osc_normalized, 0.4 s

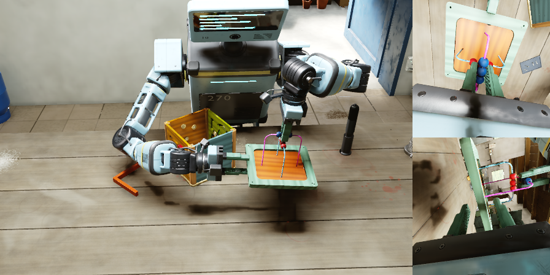R 544 14 201, 3 100 -5, 0 5 100, 46. L 550 130 316, 0 -11 -99, -100 5 0, 17. Base. Camera 1606 -111 1049, -82 0 -57, 2 100 -2

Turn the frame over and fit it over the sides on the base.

[0.006, 0.059, 0.002, 0.000, 0.000, 0.000, 0.17, 0.000, 0.000, 0.000, 0.000, 0.000, 0.000, 1.00, 0.000, 0.000, 0.000]
